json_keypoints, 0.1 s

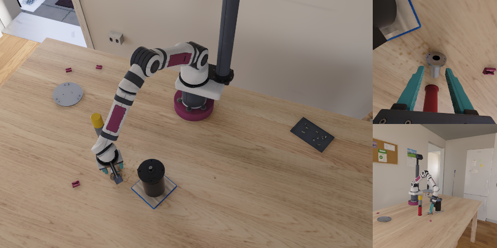R 411 -164 49, -19 -17 -97, 68 -74 0, 45. Camera 844 283 1118, -54 -20 -82, -34 94 -1
{"arm": {"points": [433.4, -143.9, 165.3, 389.0, -140.3, 49.3, 432.8, -187.8, 49.0]}}

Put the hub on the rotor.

{"arm": {"points": [430.6, -146.6, 150.5, 386.4, -143.4, 34.4, 430.2, -190.9, 34.4]}}
